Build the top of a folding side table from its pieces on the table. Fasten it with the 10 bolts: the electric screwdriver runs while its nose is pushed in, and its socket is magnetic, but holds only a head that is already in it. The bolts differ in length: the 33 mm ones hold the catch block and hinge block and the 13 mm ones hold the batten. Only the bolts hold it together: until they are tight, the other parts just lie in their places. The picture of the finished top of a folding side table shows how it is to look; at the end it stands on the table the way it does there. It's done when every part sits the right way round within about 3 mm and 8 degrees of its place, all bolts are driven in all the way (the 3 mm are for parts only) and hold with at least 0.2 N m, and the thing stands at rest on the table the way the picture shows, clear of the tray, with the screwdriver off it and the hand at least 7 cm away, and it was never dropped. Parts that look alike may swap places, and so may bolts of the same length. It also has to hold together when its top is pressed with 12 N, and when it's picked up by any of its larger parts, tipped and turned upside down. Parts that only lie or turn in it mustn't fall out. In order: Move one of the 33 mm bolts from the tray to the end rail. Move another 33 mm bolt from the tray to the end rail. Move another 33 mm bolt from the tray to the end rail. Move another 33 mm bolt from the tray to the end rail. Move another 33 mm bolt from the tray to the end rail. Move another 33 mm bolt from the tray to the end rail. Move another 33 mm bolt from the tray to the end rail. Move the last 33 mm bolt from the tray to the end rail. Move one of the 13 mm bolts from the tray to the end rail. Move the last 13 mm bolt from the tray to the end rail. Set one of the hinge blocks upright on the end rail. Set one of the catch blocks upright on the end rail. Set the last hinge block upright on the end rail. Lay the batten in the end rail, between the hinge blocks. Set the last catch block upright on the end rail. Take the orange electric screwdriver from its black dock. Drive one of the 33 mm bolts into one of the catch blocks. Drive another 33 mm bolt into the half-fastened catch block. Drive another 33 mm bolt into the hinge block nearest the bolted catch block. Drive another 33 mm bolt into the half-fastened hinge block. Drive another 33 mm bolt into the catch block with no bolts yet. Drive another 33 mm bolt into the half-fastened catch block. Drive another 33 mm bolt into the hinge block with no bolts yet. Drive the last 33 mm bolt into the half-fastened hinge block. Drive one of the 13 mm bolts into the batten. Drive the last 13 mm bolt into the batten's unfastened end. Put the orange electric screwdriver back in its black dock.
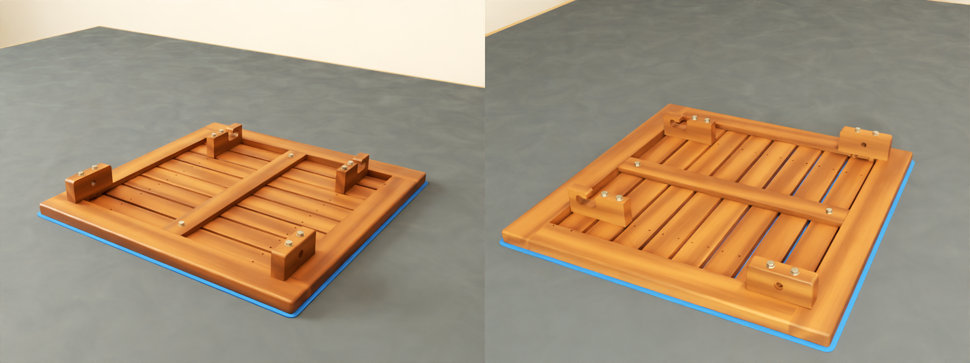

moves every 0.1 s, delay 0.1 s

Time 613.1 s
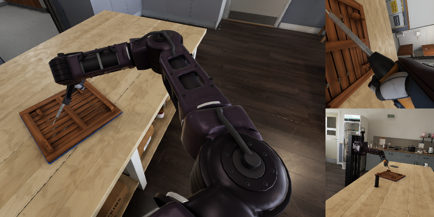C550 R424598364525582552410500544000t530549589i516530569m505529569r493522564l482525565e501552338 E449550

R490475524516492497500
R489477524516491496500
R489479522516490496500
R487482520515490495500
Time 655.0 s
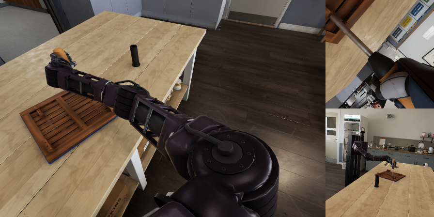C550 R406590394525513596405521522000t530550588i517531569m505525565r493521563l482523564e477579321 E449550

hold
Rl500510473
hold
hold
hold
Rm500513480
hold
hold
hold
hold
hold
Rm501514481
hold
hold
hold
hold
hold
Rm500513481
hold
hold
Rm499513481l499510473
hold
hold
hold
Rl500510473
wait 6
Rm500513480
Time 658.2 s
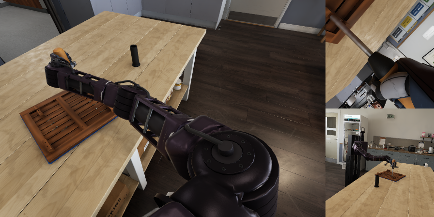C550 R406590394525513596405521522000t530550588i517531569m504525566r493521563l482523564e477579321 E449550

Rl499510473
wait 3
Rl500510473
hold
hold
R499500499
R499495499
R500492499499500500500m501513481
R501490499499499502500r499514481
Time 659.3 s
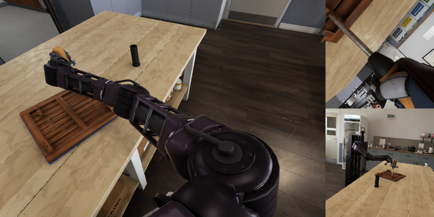C550 R406588394525513596405522522000t530550588i517531569m505525566r493521563l482523564e477579321 E449550

R502488499497496504500
R505490500495494506500i500506474
R507496501492494508500
R507499499490494510500i500507474m499513481
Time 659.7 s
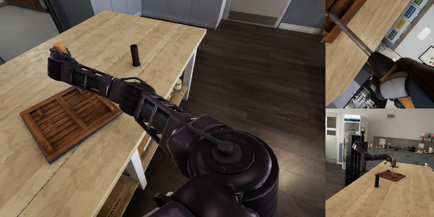C550 R407586395517522596402515514000t531550588i517531569m505525565r493521563l482523564e483579324 E449550

R508502493489495511500i500505474l499510473
R509504488488497512500i501507473r498514481
R509507486487499513500i500506475
R509508486486500513500i501507473
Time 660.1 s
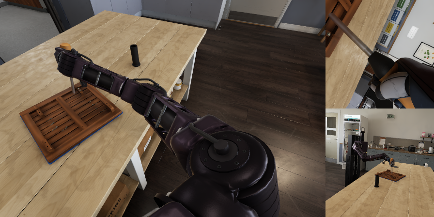C550 R410588391508538592400502507000t531550588i517531569m505525565r493521563l482523564e489583326 E449550

R510510486486501511500i500505474
R509511485485503510500i500506475
R508513484484505508500i500505474
R507513483484507505500
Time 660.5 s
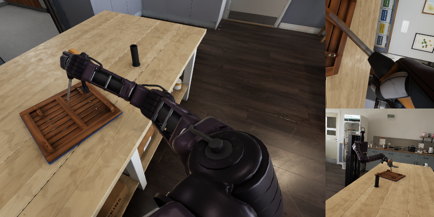C550 R414594385502557582401487511000t531550588i517531569m505525565r493521563l482523564e495588326 E449550

R507515484484508503500i500506475
R507515485484509501500i500505474
R507516485484509500500
R507515485485509500500i500506475
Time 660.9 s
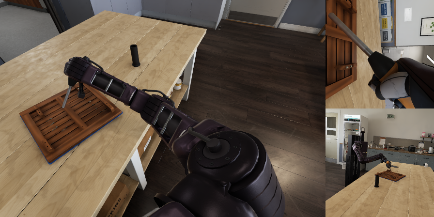C550 R417602379508574566404487526000t531550588i517531569m505525565r493521563l482523564e495592323 E449550

R506515485485509501500i500505474
R506515486484510501500i500507473
R507516487484510500500i500506475
R506516486484509500500i500507474
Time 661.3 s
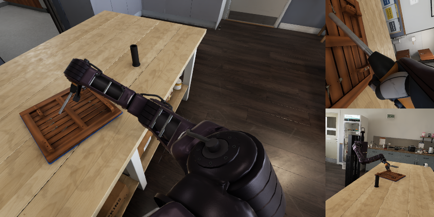C550 R420610373515587546409494541000t531550588i517531569m505525565r493521563l482523564e493594321 E449550

R505518486484508499500i500505474l500510473
R505520488485508498500i500506475e500496503
R504520491487507497500i501507473e503491508
R504518494489505497500i500505474e502491508
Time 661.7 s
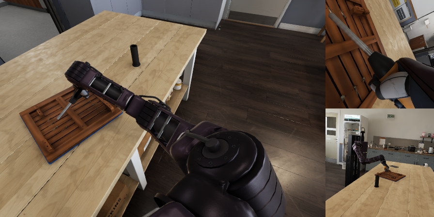C550 R422619367521595524415506552000t531550588i517531569m505525565r493521563l482523564e492594320 E449550

R502515495492503498500i500506475e502494505
R501513496495502499500i500505474e503495504
R501507498
Ri500506475
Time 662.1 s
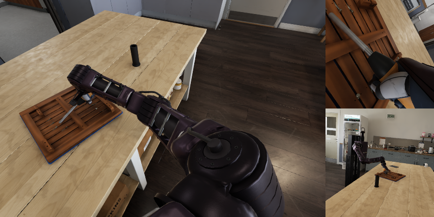C550 R423626365525596513418514555000t531550588i517531569m505525565r493521563l482523564e493591323 E449550

Ri501507473
Ri500505474l499510473
Ri500506475
Ri500505474
hold
Ri500506475r498514481
Ri500505474
Ri500506474l500510473
Ri500507474
Ri500505474
Ri501507473
Ri500505475
Ri500507474
Ri500505474
R500499499i500506475l499510473
R500501498501500501500i501507473
R499503497i500505474
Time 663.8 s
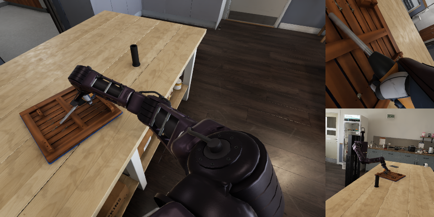C550 R423626365525596513418514555000t531550588i517531569m505525565r493521563l482523564e493591322 E449550

R498503497i500506475r498514480
R497502496501500500500i500505474
R497501495
R495501493i500506475
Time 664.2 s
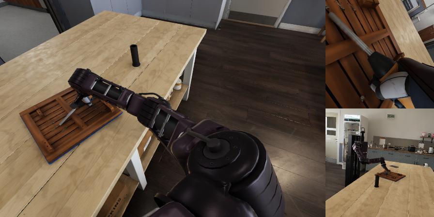C550 R422628365524596514417513555000t531550588i517531569m505525565r493521563l482523564e492592322 E449550

R492501491500500500500i500505474
R490500489i500505475
R490500489i500507474
R493499491i500505474
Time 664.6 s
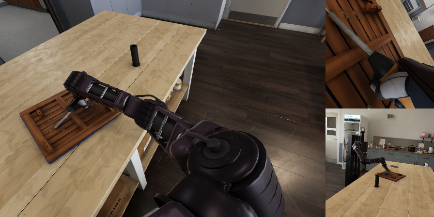C550 R419628361523597513417512555000t531550588i517531569m505525565r493521563l482523564e490593320 E449550

R495500493i501507473l500510473
R496499495i500505475
R498499496i500507474
Ri500505474
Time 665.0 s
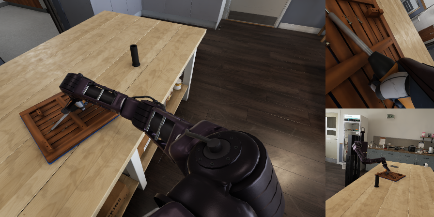C550 R417629359523597513418512555000t531550588i517531569m505525565r493521563l482523564e488593319 E449550

Ri500507473
Ri500505475
Ri501507473
Ri500505474
R498499496i500506475
R497499496i500505474
R497499496
Ri500506475
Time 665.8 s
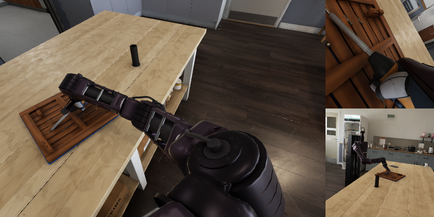C550 R416629359523596513418512555000t531550588i517531569m505525565r493521563l482523564e488593319 E449550

R498499496i500505474
R498499496i501507473
R497499495
Ri500505474
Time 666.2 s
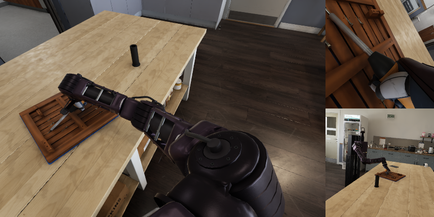C550 R416629359523596513418512555000t531550588i517531569m505525565r493521563l482523564e488593319 E449550

Ri500506475
Ri500505474l499510473
hold
Ri500506475r499514480
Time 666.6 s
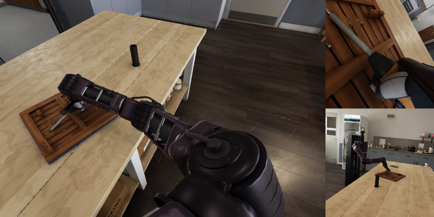C550 R416629358523597513418512555000t531550588i517531569m505525565r493521563l482523564e487593319 E449550

Ri500505474
Ri500506474l500510473e497503495
Ri500507474
Ri500505474
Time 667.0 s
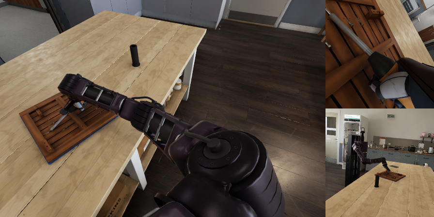C550 R416629358523597513418512555000t531550588i517531569m505525565r493521563l482523564e487594318 E449550

Ri500507473
Ri500505475
Ri501507474
Ri500505474
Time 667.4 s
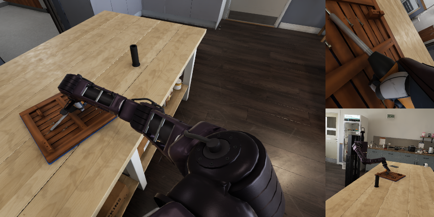C550 R416629358523597513417512555000t531550588i517531569m505525565r493521563l482523564e487594318 E449550

Ri500507473
Ri500506475
Ri500505474
R498499497i500505475l499510473
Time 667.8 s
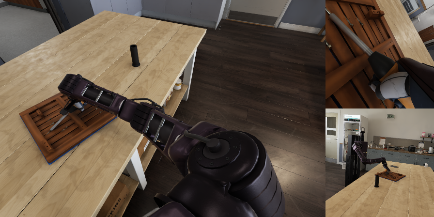C550 R416629358523597513417512555000t531550588i517531569m505525565r493521563l482523564e487594318 E449550

R501498499i501507474
R503497502i500505474
R504496503i500506474
R505493504i500505474r498514481
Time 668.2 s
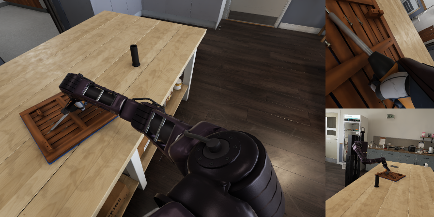C550 R417629359523597513417512555000t531550588i517531569m505525565r493521563l482523564e488594318 E449550

R505488504502500500500i500506475
R503483503503499500500i500507473e505493508
R501477502506498500500i500505474e508487514
R501470501508497500500i500506475l500510473e511479519
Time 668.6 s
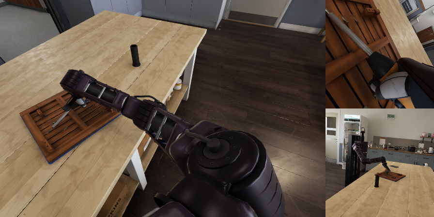C550 R419625361523596516417511555000t531550588i517531569m505525565r493521563l482523564e490592320 E449550

R501462502511496500500i500505474e514471523
R503459503513494500500e515467523
R506464504514493500500i500506475e518471520
R509470505515492500500i500505474e520475517
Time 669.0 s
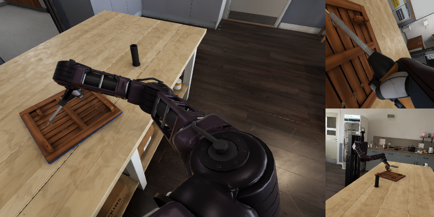C550 R419610363522592532414503550000t531550588i517531569m505525565r493521563l482523564e495581329 E449550

R512475505515491499500m500513481e522479514
R512477506515491499500i500506475e522482511
R512479506515491499500i500505474
R512478506515491499500i500505475
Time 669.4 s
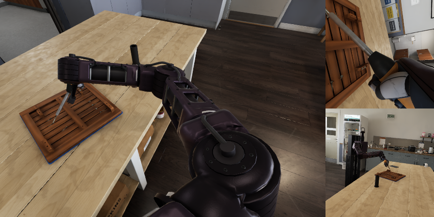C550 R424598367517580558407493537000t531550588i517531569m505525565r493521562l482523564e506571336 E449550

R513479506515490499500i501507474
R512479506515490499500i500505474
R511481505515490498500i501507473
R510483504514490497500i500505475
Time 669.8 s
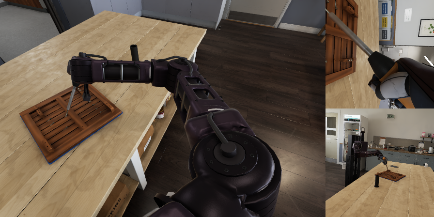C550 R428590370510567574403489523000t531550588i517531569m505525565r493521562l482523564e513570337 E449550

R509486502513489497500i500505474
R508487501513488497500i500505475
R506489500512487496500t499512493i501507473l499510473
R505491499512487495500i500505474
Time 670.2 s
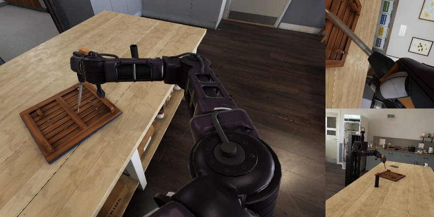C550 R432584372499549587401490504000t531550588i517531569m505525565r493521562l482523564e522567338 E449550

R505492498512487495500i500507473
R505492498511488495500i500506475
R505491499511488495500i500505474
R505491499511487495500i500505475
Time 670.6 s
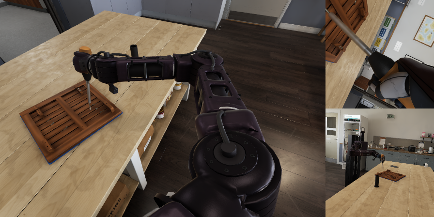C550 R433580373485534593401499484000t532550588i517531569m505525565r493521562l482523564e529565338 E449550

R505492499511487495500i500507473
R505492498511487495500i500505474
R502494497509488495500t497513492i500507473m499514481
R500496496507490495500i500506475
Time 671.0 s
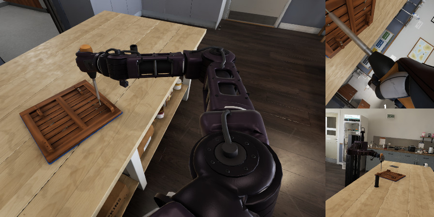C550 R435576373467518593407513465000t532550588i517531569m505525565r493521562l482523563e537561338 E449550

R498498495505492496500i500505474
R499500496504494497500i500505475
R499503497502497498500i500507475l500510473
R500505497i500505474
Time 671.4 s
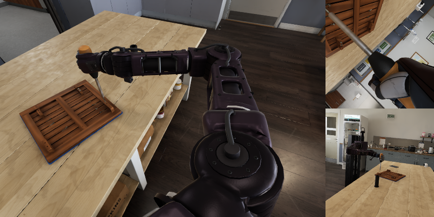C550 R434576371459513590412520457000t531550588i517531569m504525565r493521562l482523563e538560337 E449550

R499504497499499499500i500506474
Ri501507475
R500498499i500505474
Ri501507473
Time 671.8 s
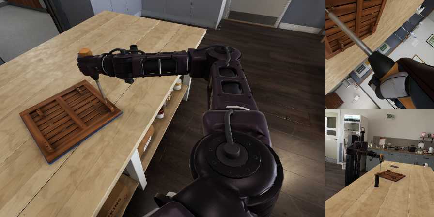C550 R434578371457513590413521456000t531551588i517531569m504525565r493521562l482523564e538561337 E449550

Ri500505475
Ri500507475
Rt497512493i500505474
Ri500507473
Ri500505475m500514482
Ri500507475
Ri500505474
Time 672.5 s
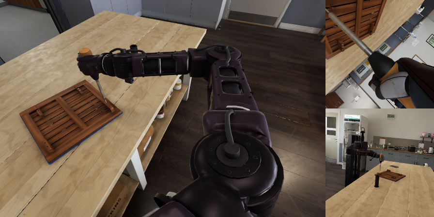C550 R434578371457513590413521456000t531550588i517531569m504525565r493521562l482523564e538561337 E449550

Ri500507473
R500500499i500505475
R500501500i501507475
R499502500i500505474
Ri500507473
R500501498i500505475
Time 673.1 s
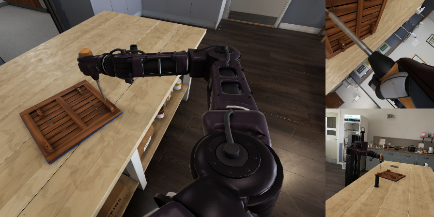C550 R433578372457513590413521456000t531550588i517531569m505525565r493521562l482523564e537561337 E449550

R501501498i500507475
Ri500505474
Ri501507473
Ri500505474r498513480l499510473
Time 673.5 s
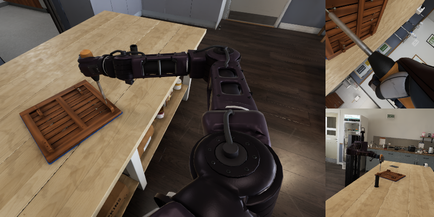C550 R433579371457513590413521456000t531550588i517531569m505525565r493521562l482523563e538561337 E449550

Ri500506475
Ri500505474
hold
Ri500506475
Rt498512492i500505474
Rr498514481l500510473
Ri500506475
Rt498512493i500505474
hold
Ri500506475
Ri500505474
hold
Ri500506475
R500499498i500505474
R500501498
R500503498i500506475
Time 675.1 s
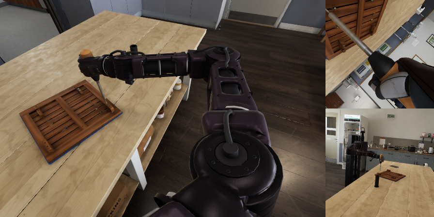C550 R433579371457513590413521456000t531551588i517531569m505525565r493521562l482523563e538561337 E449550

R500504499i500505474
R500505499
R500505498i500506475
R500504498i500505474
